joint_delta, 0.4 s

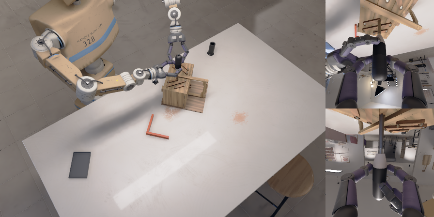R joints 77 14 -99 78 4 -6 -10, 552 107 1038, 49 85 -19, -86 50 1, 32, tips 0 -24 146, 0 24 147. L joints 105 31 -92 86 -57 5 12, 552 114 1078, 42 -48 -77, 75 66 -1, 28, tips 0 22 145, 0 -23 146. Torso joints 510. Base. Camera 996 -780 2135, -28 47 -84, 85 52 0

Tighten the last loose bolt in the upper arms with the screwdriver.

R500500500500500500500481t500529486i500459478 L497499498499500500499485t500473488i500542477 B500500500
